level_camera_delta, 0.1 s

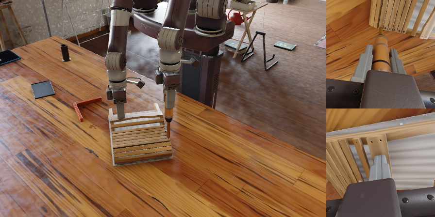R -164 732 982, 3 99 -15, -19 15 97, 0. L 22 586 868, -1 100 0, -20 0 98, 30. Base. Camera 825, 0 58 81, 100 0 0

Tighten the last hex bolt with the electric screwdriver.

R500503501500500500501 L499504499500500500489 B500500500
